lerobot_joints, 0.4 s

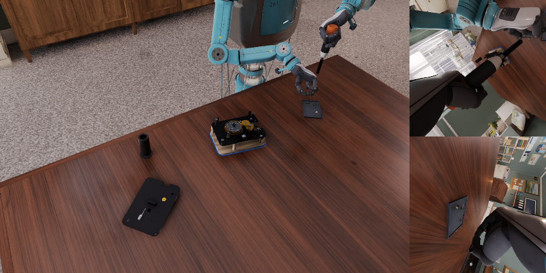R joints 20 24 -51 111 -25 -58 -15, 506 -125 839, 72 -49 -50, 53 84 -6, 0, tips 18 38 106, 19 52 108, 6 45 63. L joints 75 19 -67 99 72 -37 -91, 541 -114 1096, 80 -54 -26, 59 78 21, 0, tips 36 -64 103, 19 -34 74, 5 -34 72. Torso joints 308. Base. Camera 1168 -1084 1698, -58 38 -72, 54 84 0
{"right_j1.pos": 20.5, "right_j2.pos": 24.2, "right_j3.pos": -50.8, "right_j4.pos": 111.2, "right_j5.pos": -25.4, "right_j6.pos": -58.1, "right_j7.pos": -14.8, "right_grip.pos": 0, "right_thumb_x.pos": 18.2, "right_thumb_y.pos": 38.2, "right_thumb_z.pos": 106.2, "right_index_x.pos": 19.1, "right_index_y.pos": 51.6, "right_index_z.pos": 107.8, "right_middle_x.pos": 6.4, "right_middle_y.pos": 44.9, "right_middle_z.pos": 63.4, "left_j1.pos": 75.4, "left_j2.pos": 19.3, "left_j3.pos": -67.1, "left_j4.pos": 98.7, "left_j5.pos": 71.7, "left_j6.pos": -36.8, "left_j7.pos": -91.1, "left_grip.pos": 0, "left_thumb_x.pos": 36.3, "left_thumb_y.pos": -64.2, "left_thumb_z.pos": 102.5, "left_index_x.pos": 19.4, "left_index_y.pos": -33.8, "left_index_z.pos": 73.7, "left_middle_x.pos": 5.4, "left_middle_y.pos": -33.8, "left_middle_z.pos": 72.3, "t1.pos": 308.0, "forward.pos": 0.0, "left.pos": 0.0, "turn_left.pos": 0.0}

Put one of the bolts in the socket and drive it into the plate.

{"right_j1.pos": 14.8, "right_j2.pos": 20.6, "right_j3.pos": -52.5, "right_j4.pos": 106.8, "right_j5.pos": -52.7, "right_j6.pos": -55.7, "right_j7.pos": -5.6, "right_grip.pos": 0, "right_thumb_x.pos": 18.7, "right_thumb_y.pos": 42.3, "right_thumb_z.pos": 104.1, "right_index_x.pos": 20.0, "right_index_y.pos": 47.3, "right_index_z.pos": 105.1, "right_middle_x.pos": 6.4, "right_middle_y.pos": 44.6, "right_middle_z.pos": 63.5, "left_j1.pos": 77.1, "left_j2.pos": 11.6, "left_j3.pos": -68.0, "left_j4.pos": 92.2, "left_j5.pos": 70.6, "left_j6.pos": -36.9, "left_j7.pos": -90.5, "left_grip.pos": 0, "left_thumb_x.pos": 33.5, "left_thumb_y.pos": -74.7, "left_thumb_z.pos": 95.4, "left_index_x.pos": 21.4, "left_index_y.pos": -44.8, "left_index_z.pos": 51.7, "left_middle_x.pos": 5.7, "left_middle_y.pos": -41.9, "left_middle_z.pos": 50.5, "t1.pos": 308.1, "forward.pos": 0.0, "left.pos": -0.1, "turn_left.pos": 0.0}
